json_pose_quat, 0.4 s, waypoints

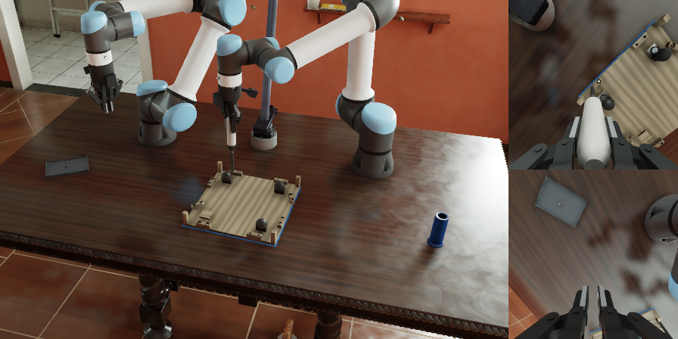R 338 -450 276, 0 0 -100, -87 50 0, 11. L 248 -57 211, 1 0 -100, 75 66 1, 29. Camera 1724 401 1075, -80 -20 -56, -25 97 1
{"right": {"position": [0.338, -0.450, 0.276], "rotation": [0.002, -0.500, 0.866, -0.001], "gripper": 0.011}, "left": {"position": [0.248, -0.057, 0.211], "rotation": [0.004, 0.412, 0.911, 0.003], "gripper": 0.029}}

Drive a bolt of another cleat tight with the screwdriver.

{"left": {"position": [0.247, -0.057, 0.202], "rotation": [0.005, 0.412, 0.911, 0.003], "gripper": 0.020}}
